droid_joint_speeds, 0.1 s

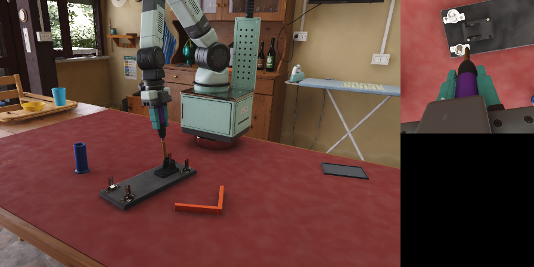R joints 31 32 28 132 -14 21 -75, 350 -38 930, 1 16 -99, 99 -15 -2, 30. Camera 1125 572 1240, -82 -47 -33, -51 86 2

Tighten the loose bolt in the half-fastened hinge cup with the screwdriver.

[0.18, 0.08, 0.11, -0.01, 0.04, 0.00, -0.14, 1.00]
